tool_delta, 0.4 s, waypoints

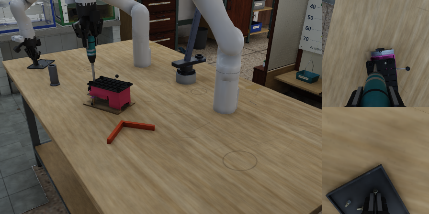R -706 556 1654, 5 100 7, -79 0 62, 2. L -277 316 1186, 0 100 -1, 63 1 78, 36. Camera 586, 0 46 89, 100 0 0

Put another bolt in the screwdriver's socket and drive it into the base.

R500499494500500500498 L500500501500500500490
